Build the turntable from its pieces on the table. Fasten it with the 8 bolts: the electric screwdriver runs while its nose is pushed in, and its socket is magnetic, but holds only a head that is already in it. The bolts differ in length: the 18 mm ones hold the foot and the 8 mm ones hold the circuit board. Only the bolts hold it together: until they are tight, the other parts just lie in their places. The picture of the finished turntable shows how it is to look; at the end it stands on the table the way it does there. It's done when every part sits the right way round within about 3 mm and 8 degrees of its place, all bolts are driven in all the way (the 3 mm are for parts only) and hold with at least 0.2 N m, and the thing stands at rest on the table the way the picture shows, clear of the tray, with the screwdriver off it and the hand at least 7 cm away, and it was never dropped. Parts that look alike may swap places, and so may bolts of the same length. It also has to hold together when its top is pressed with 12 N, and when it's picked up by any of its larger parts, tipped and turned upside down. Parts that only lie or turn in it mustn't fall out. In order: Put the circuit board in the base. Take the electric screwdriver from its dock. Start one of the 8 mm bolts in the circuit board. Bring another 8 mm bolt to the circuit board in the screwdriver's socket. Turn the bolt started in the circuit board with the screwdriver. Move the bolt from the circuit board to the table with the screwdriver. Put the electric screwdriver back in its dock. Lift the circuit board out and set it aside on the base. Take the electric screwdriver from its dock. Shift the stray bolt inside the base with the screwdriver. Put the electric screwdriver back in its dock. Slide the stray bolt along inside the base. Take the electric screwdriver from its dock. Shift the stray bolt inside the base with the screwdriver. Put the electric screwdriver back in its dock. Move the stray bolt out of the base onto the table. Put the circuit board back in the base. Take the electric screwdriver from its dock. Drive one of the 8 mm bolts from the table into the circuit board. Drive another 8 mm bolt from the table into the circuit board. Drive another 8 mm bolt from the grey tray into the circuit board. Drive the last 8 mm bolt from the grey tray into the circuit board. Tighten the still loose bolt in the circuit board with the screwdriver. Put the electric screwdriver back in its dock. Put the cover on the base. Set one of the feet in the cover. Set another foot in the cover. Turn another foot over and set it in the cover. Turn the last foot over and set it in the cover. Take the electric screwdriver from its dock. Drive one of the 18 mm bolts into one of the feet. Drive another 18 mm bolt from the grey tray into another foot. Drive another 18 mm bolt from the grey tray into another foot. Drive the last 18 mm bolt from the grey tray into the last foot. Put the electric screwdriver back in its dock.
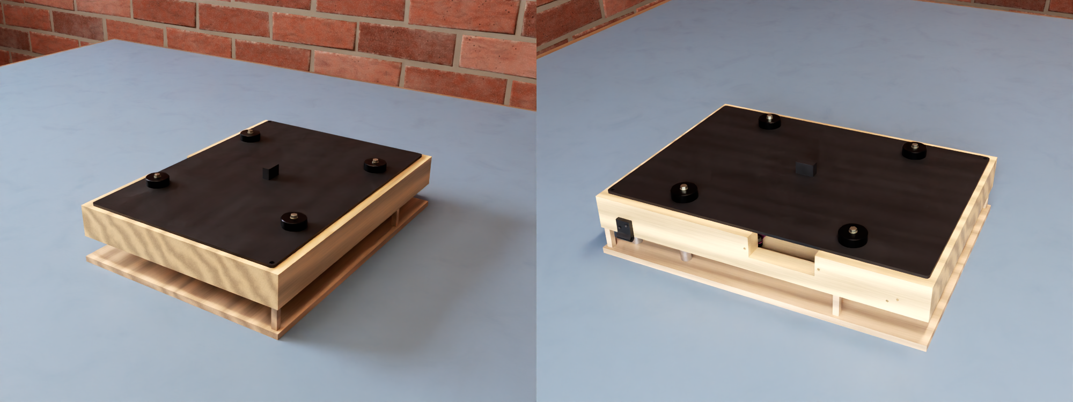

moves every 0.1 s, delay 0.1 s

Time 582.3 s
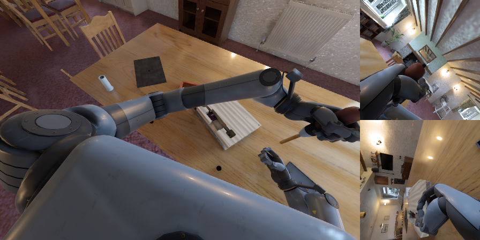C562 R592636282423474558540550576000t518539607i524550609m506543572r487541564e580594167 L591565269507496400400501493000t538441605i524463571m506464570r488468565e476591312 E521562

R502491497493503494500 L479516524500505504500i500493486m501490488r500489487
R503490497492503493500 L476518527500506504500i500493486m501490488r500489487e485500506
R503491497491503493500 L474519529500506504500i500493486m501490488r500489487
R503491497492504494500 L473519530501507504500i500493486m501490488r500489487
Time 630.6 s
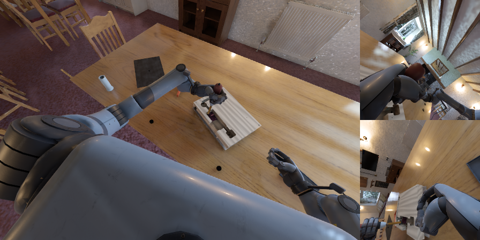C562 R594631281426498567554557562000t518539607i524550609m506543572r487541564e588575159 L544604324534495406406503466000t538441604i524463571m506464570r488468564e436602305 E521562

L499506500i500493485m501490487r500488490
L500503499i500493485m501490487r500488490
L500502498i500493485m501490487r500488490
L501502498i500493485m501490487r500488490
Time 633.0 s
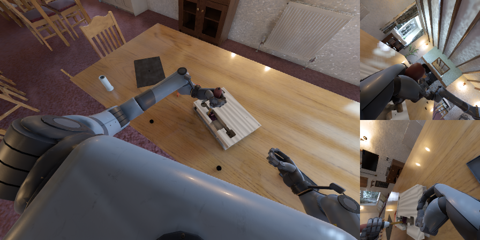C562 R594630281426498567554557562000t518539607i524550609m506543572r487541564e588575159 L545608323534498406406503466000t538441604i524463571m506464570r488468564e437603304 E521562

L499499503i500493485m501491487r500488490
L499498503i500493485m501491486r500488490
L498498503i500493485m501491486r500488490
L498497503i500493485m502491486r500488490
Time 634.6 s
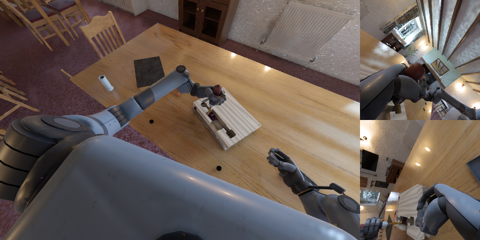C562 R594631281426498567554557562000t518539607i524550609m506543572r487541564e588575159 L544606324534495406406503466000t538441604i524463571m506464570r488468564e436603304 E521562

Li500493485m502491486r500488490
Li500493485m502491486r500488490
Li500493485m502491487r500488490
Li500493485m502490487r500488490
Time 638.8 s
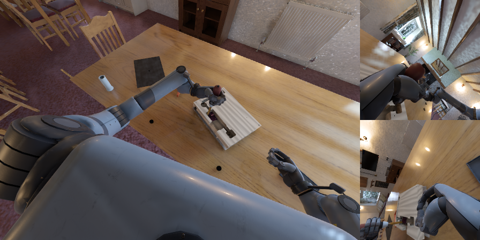C562 R594631281426498567554557562000t518539607i524550609m506543572r487541564e588575159 L544607324534495406406503466000t538441604i524463571m506464570r488468564e437603304 E521562

L500503497i500493485m502491487r500488490
L500505498i500493485m502491487r500488490
L501506499i500493485m502490487r500488490
L501506498i500493485m502491486r500488490
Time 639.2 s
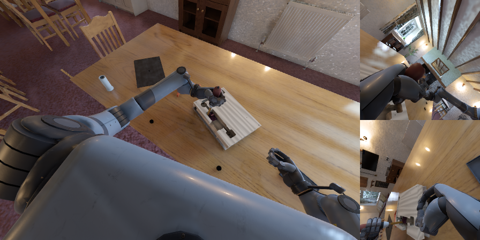C562 R594631281426498567554557562000t518539607i524550609m506543572r487541564e588575159 L544608324534497406406503466000t538441604i524463571m506464570r488468564e437603304 E521562

L501506498i500493485m502491486r500488490
L501507499i500493485m502491486r500488490
L500507500i500493485m502490487r500488490
L500508501i500493485m502490487r500488490
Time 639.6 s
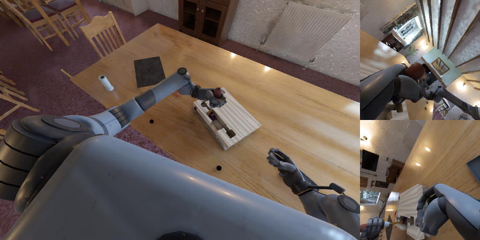C562 R594630281426498567554557562000t518539607i524550609m506543572r487541564e588575160 L545608323534498406406503466000t538441604i524463571m506464570r488468564e437604304 E521562

Li500493485m502490487r500488490
Li500493485m502491486r500488490
Li500493485m502491486r500488490
Li500493485m502491486r500488490
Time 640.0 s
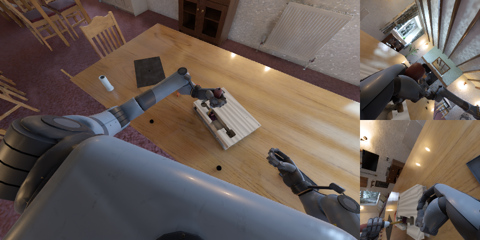C562 R594631281426498567554557562000t518539607i524550609m506543572r487541564e588575160 L545608323534499406406504466000t538441604i524463571m506464570r488468565e437603304 E521562

Li500493485m502491486r500488490
Li500493485m502491486r500488490
Li500493485m502491486r500488490
L499507501i500493485m502491486r500488490
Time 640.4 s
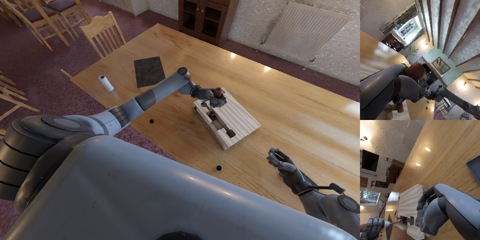C562 R594630281426498567554557562000t518539607i524550609m506543572r487541564e588575160 L545608323534499406406504466000t538441604i524463571m506464570r488468565e437603304 E521562

Li500493485m502491486r500488490
Li500493485m502491486r500488490
L499506502i500493485m502491486r500488490
L499503502i500493485m502491486r500488490
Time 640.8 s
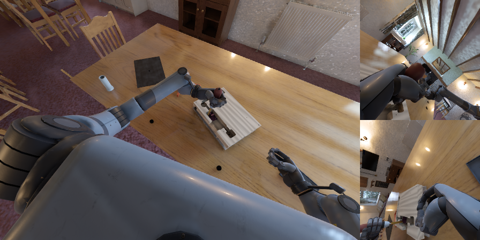C562 R594630281426498567554557562000t518539607i524550609m506543572r487541564e588575160 L545608323534499406406504466000t538441604i524463571m506464570r488468565e437603304 E521562

L499501503i500493485m502491486r500488490
L499499503i500493485m502491486r500488489
L498498503i500493485m502491486r500488489
L498498503i500493485m502491486r500488489
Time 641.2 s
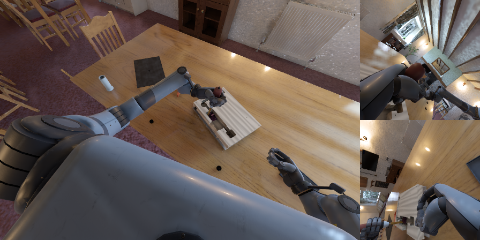C562 R594630281426498567554557562000t518539607i524550609m506543572r487541564e588575159 L544607324534497406406503466000t538441604i524463571m506464570r488468565e437603304 E521562

L499498503i500493484m502491486r500488489
L500496502i500493484m502491486r500488489
L500495500i500493484m502491486r500488489
L500496499i500493484m502491486r500488490
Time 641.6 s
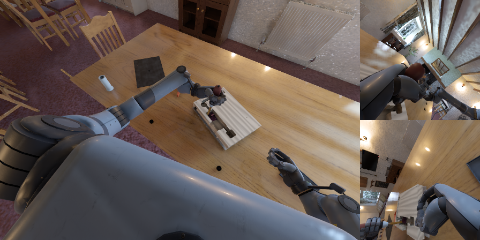C562 R594630281426498567554557562000t518539607i524550609m506543572r487541564e588575159 L544606324534496406406503466000t538441604i524463571m506464570r488468565e437603304 E521562

Li500493484m502491486r500488490
L500499500i500493484m502491486r500488489
Li500493484m502491486r500488489
Li500493484m502491486r500488489
Li500493484m502491486r500488489
Li500493484m502491486r500488489
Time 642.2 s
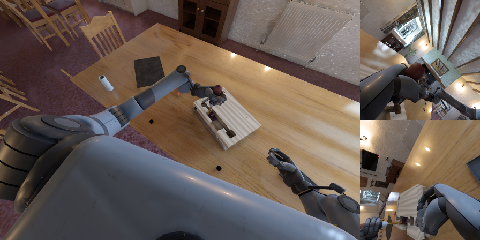C562 R594630281426498567554557562000t518539607i524550609m506543572r487541564e588575159 L544605324534495406406503466000t538441604i524463571m506464570r488468565e437603304 E521562

Li500493484m502491486r500488490
Li500493484m502491486r500488490
Li500493484m502491486r500488490
Li500493484m502491486r500488489
Li500493484m502491485r500488489
Li500493484m502491485r500488489
Li500493484m502491486r500488489
Li500493484m502490486r500488490
Li500493484m502490486r500488490
Li500493484m502490486r500488490
Li500493484m502490486r500488489
Li500493484m502490486r500488489
Li500493484m502490486r500488490
Li500493484m502490486r500488490
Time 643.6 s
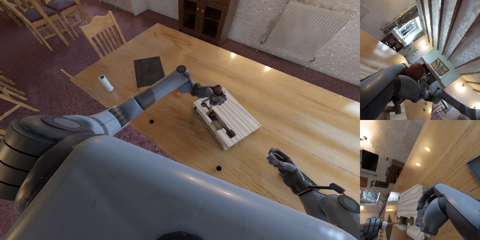C562 R594631281426498567554557562000t518539607i524550609m506543572r487541564e588575159 L544606324534495406406503466000t538441604i524463571m506465570r488468564e437603304 E521562

Li500493484m502490486r500488490
Li500493484m502490486r500488489
Li500493484m502490486r500488489
Li500493484m502490486r500488490
Li500493484m502490486r500488490
Li500493484m502490486r500488490
Li500493484m502490486r500488490
Li500493484m502490486r500488490
Li500493484m502490486r500488490
Li500493484m502490486r500488489
Li500493484m502490486r500488489
Li500493484m502490486r500488489
Li500493484m502490486r500488490
Li500493484m502490486r500488490
Li500493484m502490486r500488490
Li500493484m502490486r500488490
Li500493484m502490486r500488490
Li500493484m502490486r500488490
Li500493484m502490486r500488490
Li500493484m502490486r500488490
Li500493484m502490486r500488489
Li500493484m502490486r500488489
Li500493484m502490486r500488490
Li500493484m502490486r500488490
Li500493484m502490486r500488490
Li500493484m502490486r500488490
Li500493484m502490486r500488490
Li500493484m502490486r500488490
Li500493484m502490486r500488489
Li500493484m502490486r500488489
Li500493484m502490486r500488490
Li500493484m502490486r500488490
